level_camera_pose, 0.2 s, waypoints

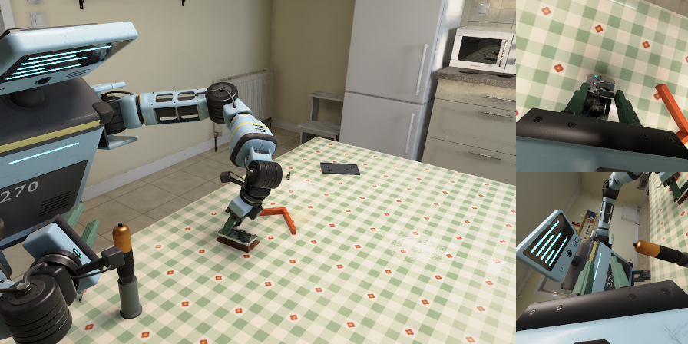R -285 373 613, -8 -6 99, 47 88 9, 30. L -54 623 1004, -40 88 25, 53 0 84, 48. Base. Camera 1429, 1 41 91, 100 -3 0
R429593403492494599547588509030 L486656501460588525553500584048 B500500500

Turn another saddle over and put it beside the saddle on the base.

L486656501460588525553500585042
